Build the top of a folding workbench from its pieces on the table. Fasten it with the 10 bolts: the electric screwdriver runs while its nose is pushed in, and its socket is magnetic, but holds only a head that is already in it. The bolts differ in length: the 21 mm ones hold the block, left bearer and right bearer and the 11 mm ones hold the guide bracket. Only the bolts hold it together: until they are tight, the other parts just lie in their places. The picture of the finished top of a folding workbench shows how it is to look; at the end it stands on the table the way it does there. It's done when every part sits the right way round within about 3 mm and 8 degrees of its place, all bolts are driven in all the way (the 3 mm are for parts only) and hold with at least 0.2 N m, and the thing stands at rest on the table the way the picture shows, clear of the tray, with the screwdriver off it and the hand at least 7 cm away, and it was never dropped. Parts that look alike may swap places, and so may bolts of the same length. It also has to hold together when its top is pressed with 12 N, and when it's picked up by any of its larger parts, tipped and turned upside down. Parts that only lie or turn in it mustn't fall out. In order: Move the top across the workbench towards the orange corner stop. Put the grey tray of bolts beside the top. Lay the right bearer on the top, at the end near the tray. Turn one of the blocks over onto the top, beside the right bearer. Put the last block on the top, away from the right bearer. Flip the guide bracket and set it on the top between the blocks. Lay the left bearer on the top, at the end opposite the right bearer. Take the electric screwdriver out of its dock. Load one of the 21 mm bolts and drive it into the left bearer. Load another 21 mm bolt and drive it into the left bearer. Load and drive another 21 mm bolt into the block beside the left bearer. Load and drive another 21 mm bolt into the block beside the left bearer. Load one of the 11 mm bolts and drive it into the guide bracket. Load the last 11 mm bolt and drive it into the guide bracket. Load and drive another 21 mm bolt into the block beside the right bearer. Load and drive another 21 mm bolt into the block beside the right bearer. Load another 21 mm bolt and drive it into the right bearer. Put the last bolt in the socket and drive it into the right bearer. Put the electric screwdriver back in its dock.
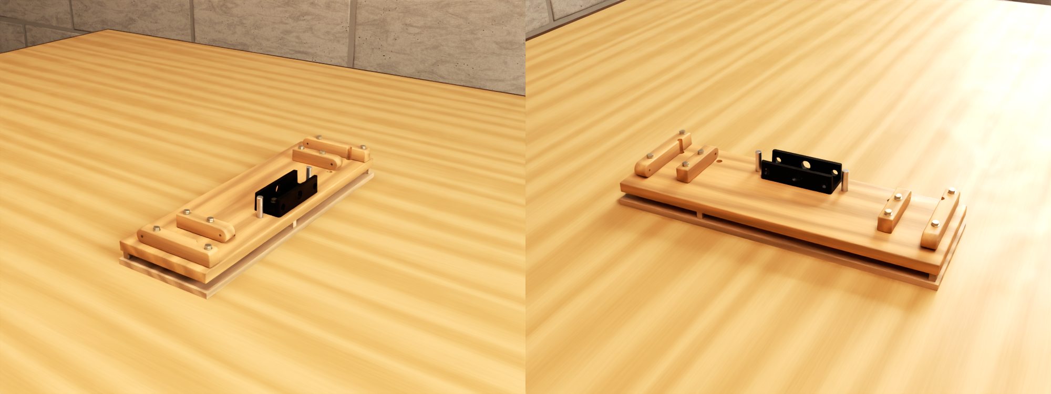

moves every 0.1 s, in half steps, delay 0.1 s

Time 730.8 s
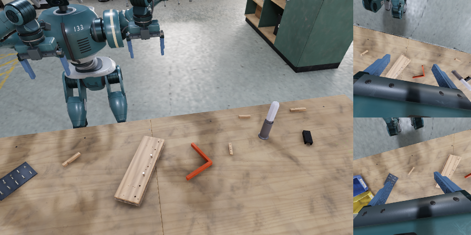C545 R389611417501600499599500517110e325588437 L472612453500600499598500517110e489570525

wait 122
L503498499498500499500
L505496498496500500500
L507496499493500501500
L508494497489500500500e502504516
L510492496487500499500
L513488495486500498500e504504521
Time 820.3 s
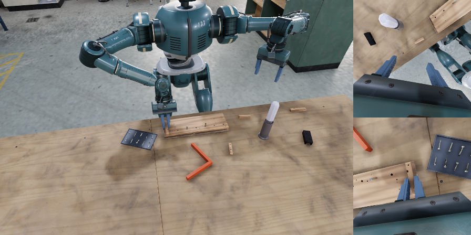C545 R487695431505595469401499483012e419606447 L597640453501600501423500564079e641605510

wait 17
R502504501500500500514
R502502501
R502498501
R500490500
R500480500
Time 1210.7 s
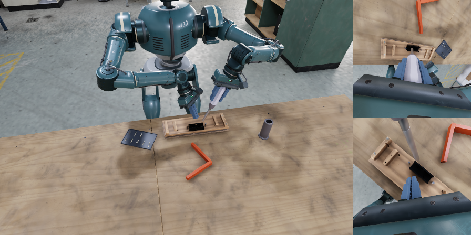C545 R520686437533590473461486409010e430623435 L537652426457590494411456485029e608628484

R429480457492440529500 L454488448494500534500
R427482456492438529500 L468492463494500524500
R426486458493438527500 L484494482496498514500
R426490460495438526500e454464511
R428500459498436525500 L500498500
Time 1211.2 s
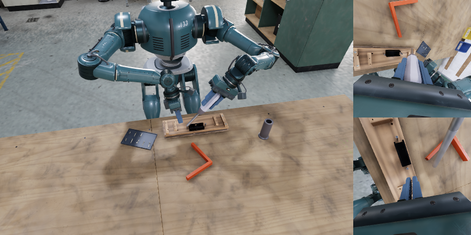C545 R501682426522596481519477405004e415611436 L530650418440580490421440486029e604632481

R430512460499436523504
R430522460500436522500
R427522456501434522500
R427522456502434520500
R427522456506434518500
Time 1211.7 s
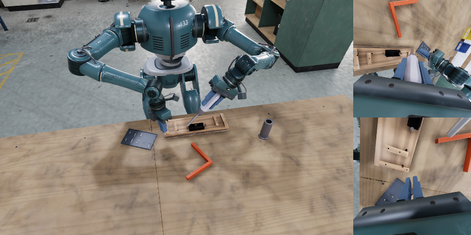C545 R482687415510599491572487432007e407610439 L530650418441580490421440486029e604632481

R432526461506438516500
R440528466505444513500
R453528474504456510500
R467524482503468508500
R482518490502482505500
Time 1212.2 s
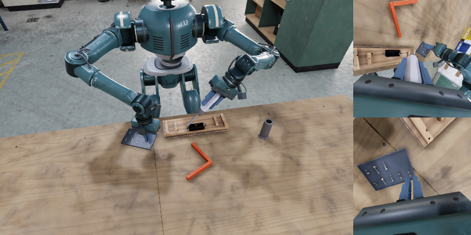C545 R468693407501600499595498470007e404613440 L530650418441580490421440486029e604632481

R495512496499492502500
hold
R500502500
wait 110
R499502502
R500506504502498501500
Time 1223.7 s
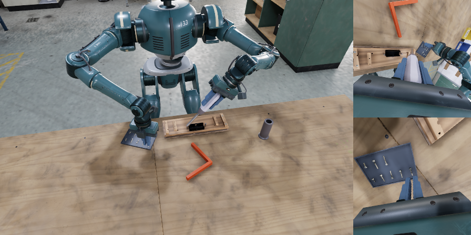C545 R467695406501600499596499474007e405614440 L530650418441580490421440486029e604632481

R501514507502496501500
R502520510500494500500
R502524512
R501522507500496500500
R503518503
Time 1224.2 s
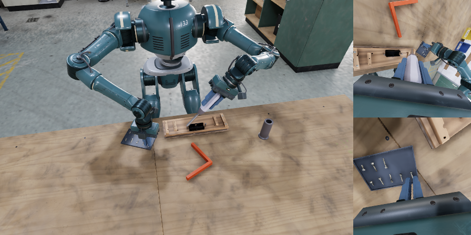C545 R467700408500600499597499477007e405616440 L530650418441580490421440486029e604632481

R501512503
R499508502
hold
hold
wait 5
R500504500500500500493
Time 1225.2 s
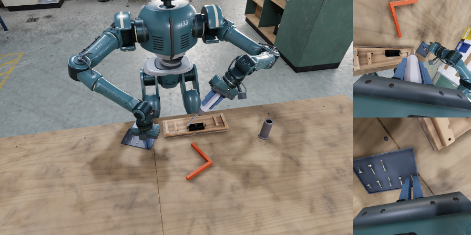C545 R468701408500600499598499478007e406617440 L530650418441580490421440486029e604632481

hold
hold
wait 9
R500502500
R500496500
R502488501
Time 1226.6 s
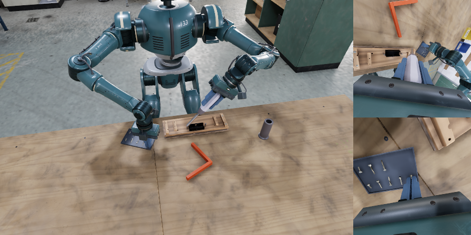C545 R468701408500600499598500478002e406617440 L530650418441580490421440486029e604632481

R506476502500506494500
R514472504504512486500
R524472504507520477500
R534476506511526468500e476502511
R544480508515534459500
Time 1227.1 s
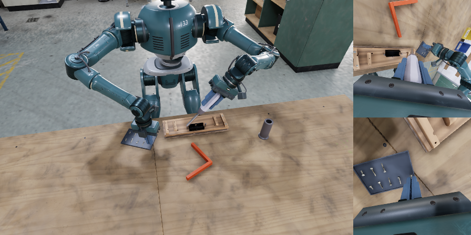C545 R471695409513599502594489467002e401616441 L530650418441580490421440486029e604632481

R553484509519540456500
R557488509523544455500
R559486510529546458500
R559484510533546462500
R560480508535546467500
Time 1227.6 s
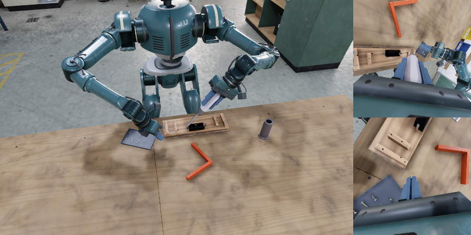C545 R486691412551586509565469431002e396624445 L530650418441580490421440486029e604632481

R562480507539548475500
R563482509541546480500
R557484509540540487500
R548486509534534491500
R534488506525526497500e515492489
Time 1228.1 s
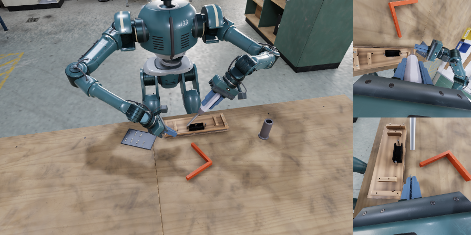C545 R501686414570570512527490404002e400628444 L530650418441580490421440486029e604632481

R522494505515516500500
R509496499507508499500
R502498501503502499500
L500498500
hold
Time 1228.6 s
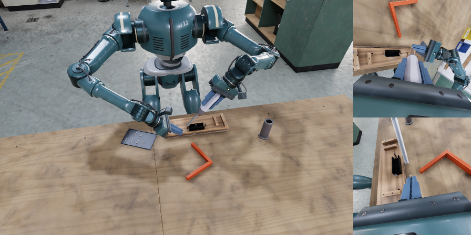C545 R505685414572568512516499401002e402627442 L530650418441580490421440486029e604632481

hold
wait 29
L500500500
L494506500
L487516499
L481522499
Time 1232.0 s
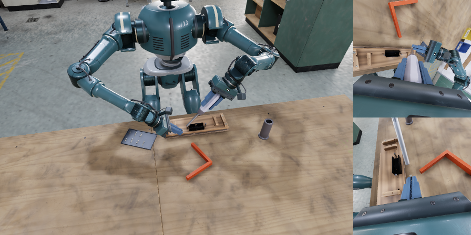C545 R505685414572568512517499401002e402627442 L529652418441580490421440486029e604633481

L481524499
L486518498
R500498500 L492512499
L496506500
L497504501
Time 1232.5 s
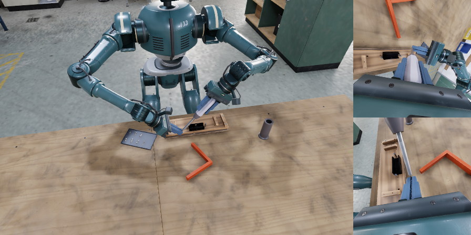C545 R505685414572568512517499401002e402627442 L526656418441580490421440486029e602635480

L497502501
L497502501
hold
hold
L498500499500502500500
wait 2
L497502501
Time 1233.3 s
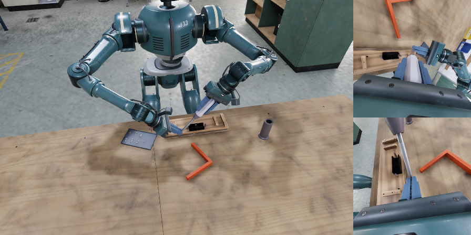C545 R505685414572569512517499401001e402627442 L525657417441580491421440487029e602635480

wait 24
L496504500
L494506500
L491510501
L489512500
L489510500
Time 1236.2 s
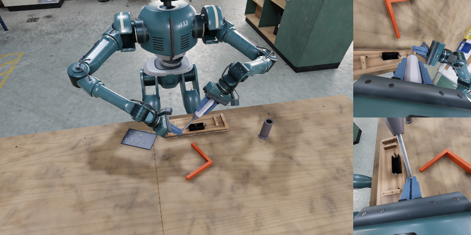C545 R505686414571569512517500401001e402627442 L525657417441580490421440487029e602636480

L489508500
hold
L496502500
L497500501
L500496500
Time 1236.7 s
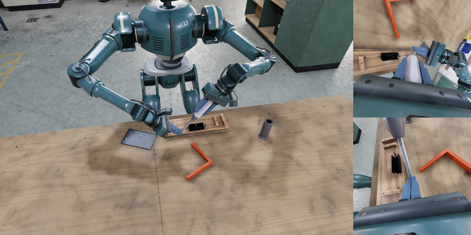C545 R505686414571569512517499401001e402627442 L524658417441580491421440487029e601636479

L502496501
L502496501
hold
hold
hold
hold
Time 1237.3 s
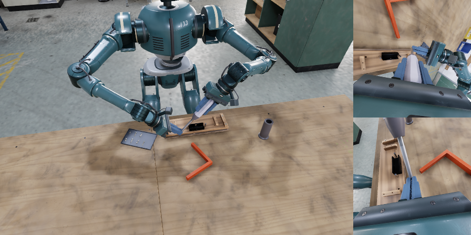C545 R505685414572568512517499401002e402627442 L524657417441580491421440487029e602635479

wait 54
R502500501500500500514
R502500501500500500511
hold
hold
R498500499
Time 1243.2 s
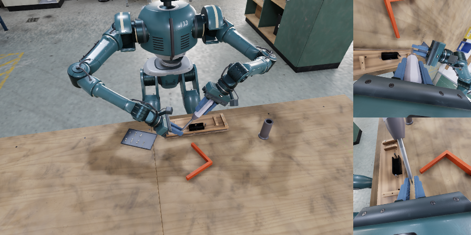C545 R506685414572568512517499401013e402627442 L524657417441580491421440487029e601635479

R494498498 L504494502
R490492498 L506490500
R484486497 L510486502
R482484497 L510484502
R484486497 L507486503
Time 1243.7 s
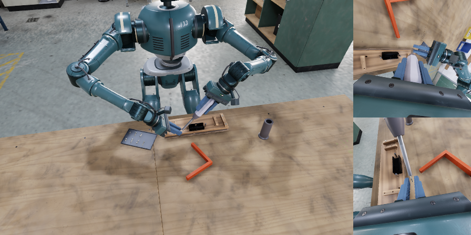C545 R503683414572568512517499401013e400626443 L526656418441580491421440487029e602634480

R491488501500500500503 L506490502
R504496506500502500500 L504494502
R520500515499506497494
R540504530499510497500
R555504540499514497495 L502498501501500498500
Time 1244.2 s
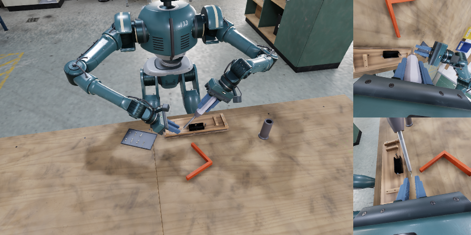C545 R504681416573568509514499401008e399625443 L527654418441580491421440487029e603634480

R570506549499518497500e543460475 L510496508501500492500
R583504556500518496500 L509490515499498491500
R577500554500514494500e580428469 L507486518494496493500
R564498549500508494500e570448477 L504486517493496497500e516486513
R544504534502506496500 L520496526501498487500
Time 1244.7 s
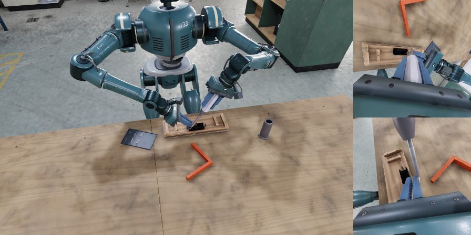C545 R521682427575566497498498400005e414611437 L530653422452587493414451485029e604630480

R542504535502508496495 L526488526502500479500
R556506541500514496500 L539484542506500466500
R575504549499518493500 L556476558509500452500
R578506552499520491500 L559482562508500449500e506440500
R570510549499520491500 L548490551508500456500e508438506
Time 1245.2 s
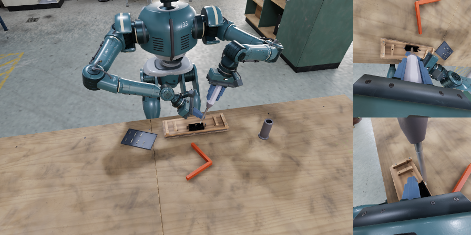C545 R536684438577562489488499401000e422635438 L541649433480598497403480483029e606619480

R556516541499516493500e550578521 L534502534506500470500e507454505
R541522530500510496500 L520512519505500483500
R523528516 L510518508503500493500e503496503
R510520506499502497500 L501510503
R501518503 L499508502
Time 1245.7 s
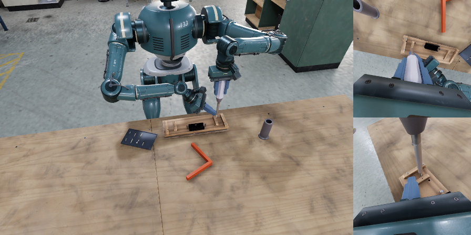C545 R548689446579559482477500403000e431649442 L547651439500600501401500483029e607613481

R500510500
L502500501
hold
hold
hold
